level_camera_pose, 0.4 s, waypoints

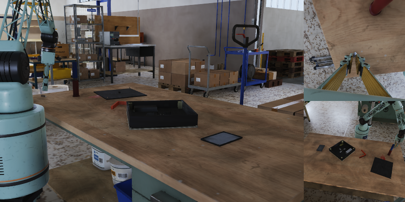R -715 354 1987, -14 99 -6, 39 0 -92, 12. Base. Camera 419, 0 22 98, 100 0 0
R321589747486599494539500408012 B500500500

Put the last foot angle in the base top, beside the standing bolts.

R322591744494600500491500400012
